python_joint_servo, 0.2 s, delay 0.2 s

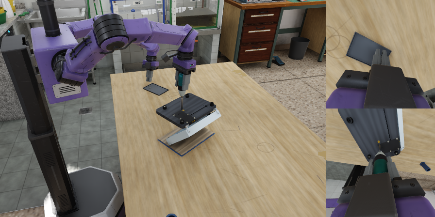R joints 153 43 19 96 -21 -92 36, 494 -354 305, -8 -1 -100, 17 -98 0, 35. L joints 92 30 59 66 -33 -84 -89, 558 188 74, -24 -20 -95, -66 75 1, 6. Torso joints 759. Base. Camera 7 -1210 827, 35 76 -55, 90 -43 -1
right.servo_j([2.665, 0.745, 0.333, 1.672, -0.365, -1.610, 0.632])
right.gripper.move(0.035)
left.servo_j([1.613, 0.521, 1.038, 1.153, -0.568, -1.468, -1.562])
left.gripper.move(0.006)
torso.move(0.759)
base.move(0.000, 0.000, 0.000)

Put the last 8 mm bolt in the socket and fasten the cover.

right.servo_j([2.656, 0.747, 0.331, 1.675, -0.376, -1.594, 0.628])
right.gripper.move(0.001)
left.servo_j([1.614, 0.523, 1.038, 1.155, -0.569, -1.467, -1.561])
left.gripper.move(0.008)
